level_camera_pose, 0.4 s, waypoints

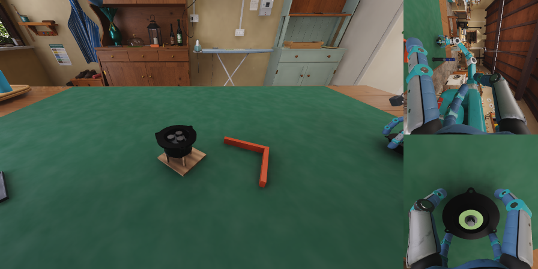R 602 257 321, 0 100 0, 99 0 11, 110, tips 0 -62 123, 61 0 123, 0 61 123, -62 0 123. L -154 -112 248, 100 0 6, -4 -71 71, 18, tips 0 16 124, 95 0 110, 0 -15 123, -96 0 109. Base. Head -3 35. Camera 289, 0 58 82, 100 0 0
R651564330500600500599500511110t500500500i500500500m500500500r500500500 L461472312600500506496429571018t500500500i500500500m500500500r500500500 B500500500 E500500

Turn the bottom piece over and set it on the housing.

R651564330500600500599500511097t500506500i492500500m500492500r508500500 Li502500498m500499500r501500501
